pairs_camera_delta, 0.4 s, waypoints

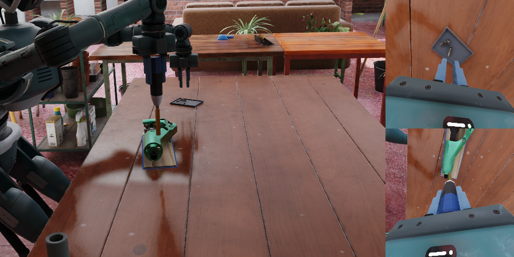R -103 -138 1382, 2 94 33, 86 -18 48, 31. L -33 -177 1990, 3 94 34, 100 -3 0, 16. Base. Camera 591, -2 -94 -34

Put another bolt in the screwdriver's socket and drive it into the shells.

R: position x=+0 y=-1 z=+0 grip=-31 | L: position x=+0 y=+65 z=+24 rotation rx=+0.1 ry=+2.9 rz=+1.2 | base forward=+0 left=+0 turn_left=+0.0
